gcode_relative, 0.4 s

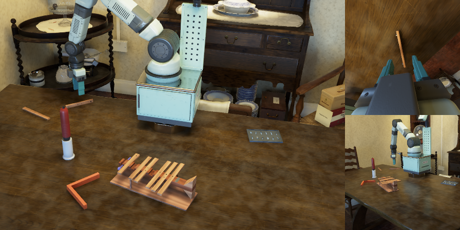R -48 -456 85, -1 0 -100, -72 -69 1, 52. Camera 1684 339 1072, -84 -16 -51, -21 98 4

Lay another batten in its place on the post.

G91 G1 X3.3 Y-0.4 Z-47.8 A0.0 B0.0 C-0.3 S19.0
